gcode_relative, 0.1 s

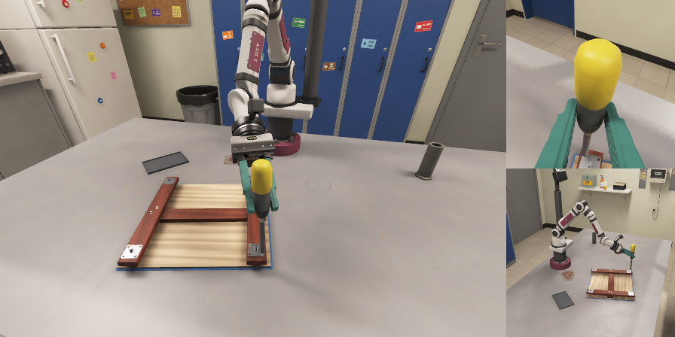R 565 78 169, 78 38 -49, 44 -90 -1, 29. Camera 867 158 434, -81 -26 -52, -29 96 -2

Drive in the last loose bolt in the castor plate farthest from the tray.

G91 G1 X0.6 Y0.5 Z-1.7 A0.0 B0.0 C0.0 S0.0
